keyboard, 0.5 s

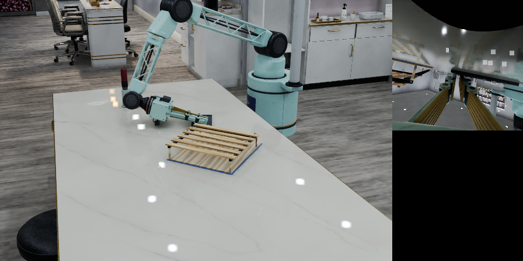R 20 759 1995, 96 26 -13, 11 7 99, 11. Base. Camera 786, 0 38 93, 100 1 0

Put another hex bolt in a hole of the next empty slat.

> f3 w1
